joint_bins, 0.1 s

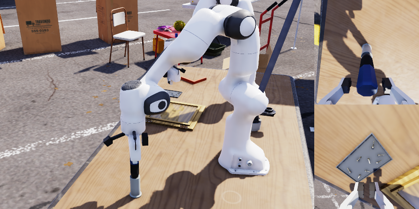R joints -5 15 11 143 -8 23 -31, 529 -307 87, 1 0 -100, -67 74 -1, 9. L joints -38 3 -5 139 1 39 -20, 416 695 188, 0 0 -100, 41 -91 0, 56. Camera 34 1705 901, 25 -87 -43, -96 -28 0

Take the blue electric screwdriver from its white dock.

127 131 129 129 124 124 119 30 128 130 128 129 128 126 128 179
